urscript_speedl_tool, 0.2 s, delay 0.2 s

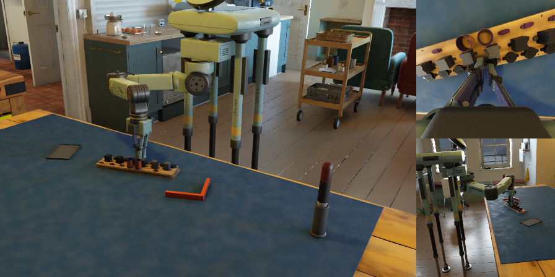R -252 659 1463, -1 100 -3, -87 1 50, 6. Base. Camera 707, 1 37 93, 100 -2 0

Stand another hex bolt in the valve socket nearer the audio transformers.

speedl(in_tool([-0.001, -0.003, 0.009, 0.00, 0.00, 0.00]), a=5)
rq_move(247)
set_base([0.000, 0.000, 0.00])
